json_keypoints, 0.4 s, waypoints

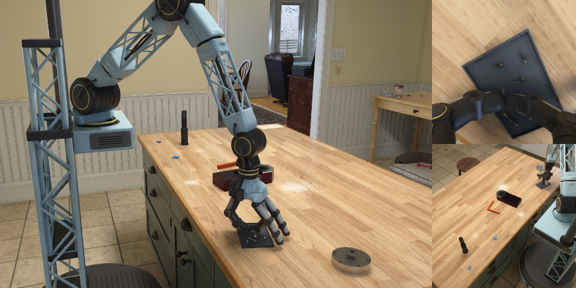R 456 -493 777, 1 0 -100, 69 -73 0, 0, tips 0 -12 158, 30 114 166, 0 10 160, -30 113 166. Camera -14 -1526 1362, 32 91 -26, 94 -33 0
{"arm": {"points": [455.4, -493.2, 896.6, 449.3, -486.1, 776.5, 463.0, -500.6, 776.6], "thumb": [0.0, -12.4, 158.1], "index": [30.3, 113.5, 165.7], "middle": [0.0, 10.2, 160.3], "ring": [-30.3, 112.7, 166.0]}}

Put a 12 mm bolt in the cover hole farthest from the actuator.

{"arm": {"points": [456.1, -492.5, 899.5, 449.4, -485.6, 779.5, 463.2, -500.1, 779.6], "thumb": [0.0, -10.0, 156.5], "index": [30.3, 113.2, 166.0], "middle": [0.0, 6.6, 158.7], "ring": [-30.3, 112.8, 165.8]}}
